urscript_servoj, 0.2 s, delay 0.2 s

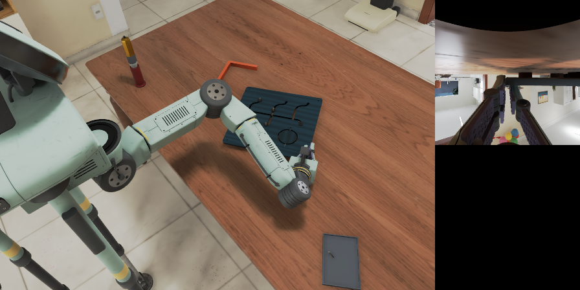R joints -9 91 113 101 -32 -113 53, 797 -180 34, 78 53 -34, -56 83 0, 6. Torso joints 609. Base. Camera 178 -700 1014, 31 57 -76, 80 -58 -11
servoj([-0.1511, 1.5875, 1.9764, 1.7623, -0.5517, -1.9719, 0.9269])
rq_move(242)
set_torso([0.609])
set_base([0.000, 0.000, 0.0000])

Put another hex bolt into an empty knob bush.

servoj([-0.1797, 1.6911, 1.9697, 1.8251, -0.6891, -1.9215, 0.8968])
rq_move(255)
